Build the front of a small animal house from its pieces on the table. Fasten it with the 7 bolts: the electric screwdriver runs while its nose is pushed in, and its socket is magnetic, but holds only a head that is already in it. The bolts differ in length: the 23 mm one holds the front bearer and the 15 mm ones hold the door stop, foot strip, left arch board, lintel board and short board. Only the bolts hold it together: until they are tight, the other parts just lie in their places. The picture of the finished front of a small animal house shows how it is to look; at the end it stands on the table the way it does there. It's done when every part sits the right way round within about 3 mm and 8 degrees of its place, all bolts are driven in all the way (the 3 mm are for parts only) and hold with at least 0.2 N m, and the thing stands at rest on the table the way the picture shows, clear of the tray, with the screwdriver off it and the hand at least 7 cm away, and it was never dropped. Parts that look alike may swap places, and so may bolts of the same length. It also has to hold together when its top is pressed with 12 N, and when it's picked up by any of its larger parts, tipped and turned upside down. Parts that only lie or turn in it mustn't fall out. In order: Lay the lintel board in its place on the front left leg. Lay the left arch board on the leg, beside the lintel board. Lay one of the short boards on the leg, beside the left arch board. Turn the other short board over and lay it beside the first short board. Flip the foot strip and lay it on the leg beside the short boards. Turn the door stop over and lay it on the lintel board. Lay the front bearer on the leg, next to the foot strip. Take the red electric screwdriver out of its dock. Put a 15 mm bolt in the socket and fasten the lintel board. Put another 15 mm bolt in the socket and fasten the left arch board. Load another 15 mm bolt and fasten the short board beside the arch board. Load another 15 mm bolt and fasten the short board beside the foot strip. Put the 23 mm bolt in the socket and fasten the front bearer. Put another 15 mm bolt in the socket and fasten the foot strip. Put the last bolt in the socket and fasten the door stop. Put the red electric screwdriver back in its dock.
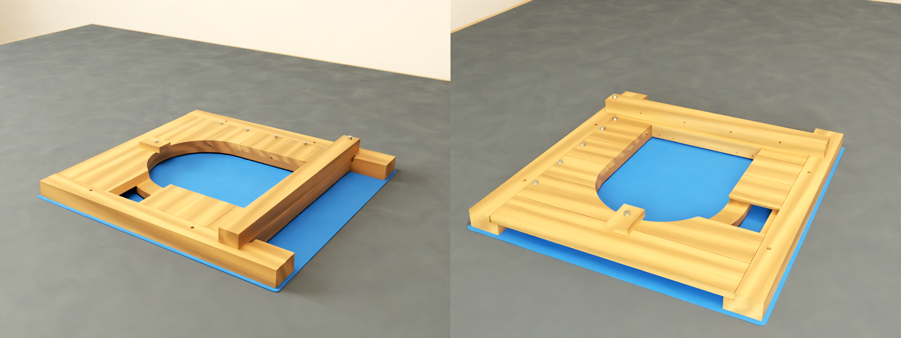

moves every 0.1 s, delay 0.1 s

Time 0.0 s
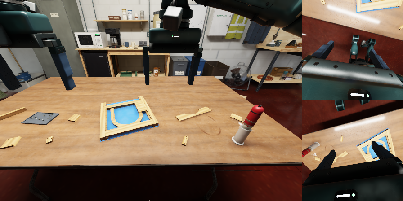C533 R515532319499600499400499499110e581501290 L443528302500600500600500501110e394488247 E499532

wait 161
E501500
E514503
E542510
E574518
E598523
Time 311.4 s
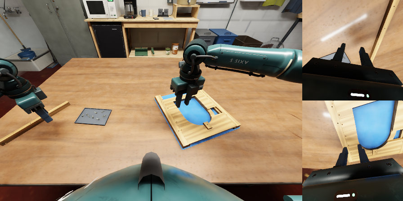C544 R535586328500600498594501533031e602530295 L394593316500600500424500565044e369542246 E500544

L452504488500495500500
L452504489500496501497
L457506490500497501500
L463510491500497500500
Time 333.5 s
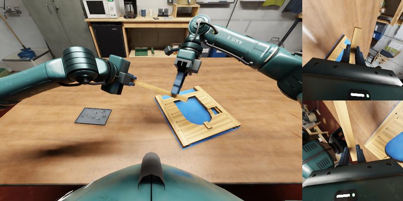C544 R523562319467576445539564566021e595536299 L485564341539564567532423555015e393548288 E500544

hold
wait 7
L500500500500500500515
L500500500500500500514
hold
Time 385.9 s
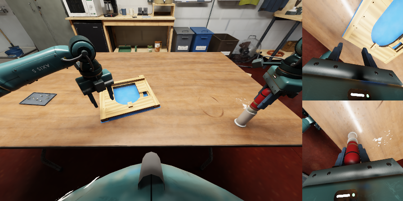C544 R606577321499600501534500594034e634539252 L453584331500600500577499564059e393542288 E500544

R500490500
R500484500
R500480500
R500476499
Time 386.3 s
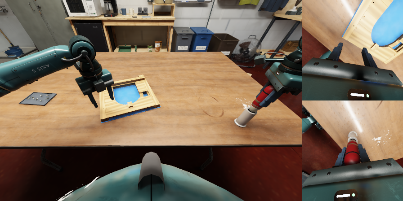C544 R606573321498600500534500594034e634538253 L453584330500600500577499564059e393542288 E500544

R500474499
R500472500
R500471500
R500473500e497486505
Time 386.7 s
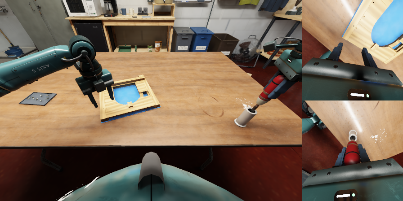C544 R607562320498600500534500594034e633536256 L453584330500600500577499564059e393542288 E500544

R500476500e498481501
R500482500e499484500
R500488500
R500494500
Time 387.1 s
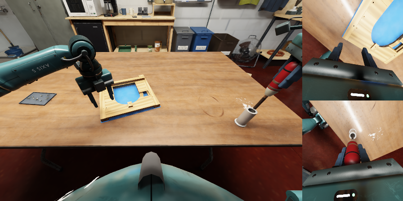C544 R607552320499600500534500594034e632531257 L453585330500600500577499564059e393542288 E500544

hold
hold
hold
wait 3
Re500496499
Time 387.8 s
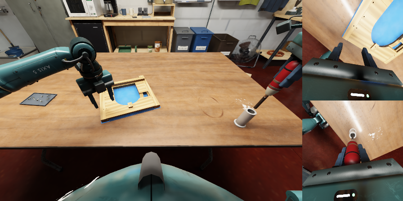C544 R607552320499600500534500594034e632531257 L453585330500600500577499564059e392543287 E500544

hold
hold
R500499500
hold
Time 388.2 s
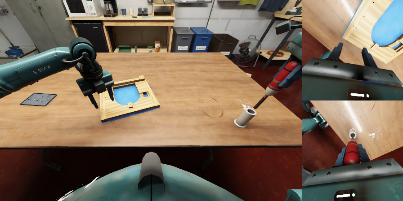C544 R607552321499600500534500594034e632530257 L453586330500600500577499564059e392543287 E500544

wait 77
R497499500 L499500500
R492499501500499501500 L496500499500499500500
R484500501500497503500 L490500498500498500493
R475500501500495504500 L484499496500497500500
R466500501500494505500 L478498496500495500500
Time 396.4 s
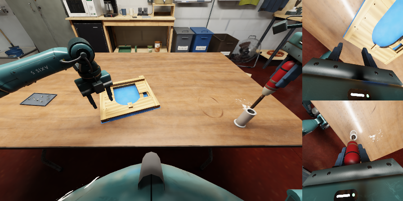C544 R603552321496600500532501595034e631530258 L451586330500600500576499565059e391543286 E500544

R457499502501493507500 L472498495500494500493
R451499502501492508500 L470498495500494500500
R449498502501491508500 L470499495500494500492
R448498502501492508500e489495518 L470499495500493500500
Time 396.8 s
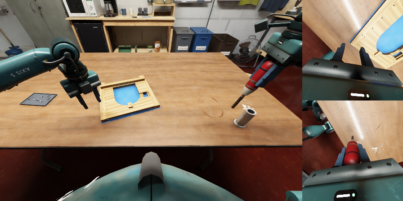C544 R585552322487599500522503598034e629529264 L440585328500600501571499571045e384542279 E500544

R449498502501492508500 L470499494500493500493
R450498503502492508500 L469499494500493500500e487496479
R450500504502492508500 L469499494500494500493
R450500504502492508500 L469499494500494500500
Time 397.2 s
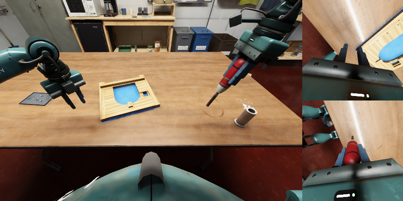C544 R563551323476597500509503600034e624527272 L426584326501600501563499578030e378541269 E500544

R449500503503492508500 L468499494499493501492
R449499502503492508500 L470498494499494501500
R450499503503492508500 L474498495500495500494
R450500503503492508500 L479499496500495500500
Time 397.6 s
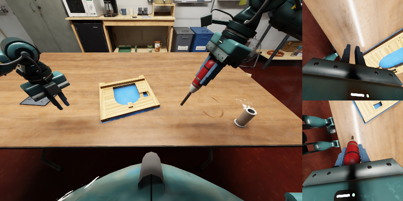C544 R541552324465594500497499600034e616527282 L413583323500600500555500583015e374541261 E500544

R450501503504492508500 L485500497
R452501503504493507500 L491500498500498500500
R457500502503494507500e479500516 L496500500
R466500501503495506500
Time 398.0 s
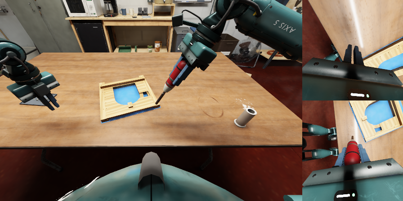C544 R519552325455589499486494599034e606529292 L406583322500600500551500586008e372540256 E500544

R478500501503497504500
R487500501501498503500
hold
hold
